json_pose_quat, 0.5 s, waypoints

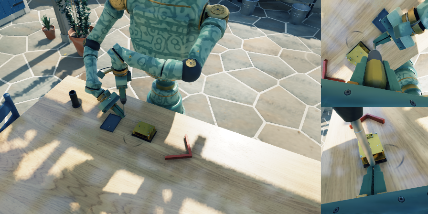R 400 -71 85, 8 83 -56, 100 -9 0, 2. L 402 -56 250, 0 -1 -100, -82 -57 1, 31. Base. Camera 1056 404 983, -64 -26 -72, -41 91 3
{"right": {"position": [0.400, -0.071, 0.085], "rotation": [0.315, -0.652, -0.595, -0.349], "gripper": 0.002}, "left": {"position": [0.402, -0.056, 0.250], "rotation": [0.004, 0.886, -0.464, 0.002], "gripper": 0.031}, "base": [0.000, 0.000, 0.000]}

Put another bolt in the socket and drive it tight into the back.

{"right": {"position": [0.400, -0.071, 0.087], "gripper": 0.000}, "left": {"position": [0.401, -0.056, 0.250], "rotation": [0.004, 0.805, -0.593, 0.003], "gripper": 0.000}, "base": [0.000, 0.001, 0.000]}
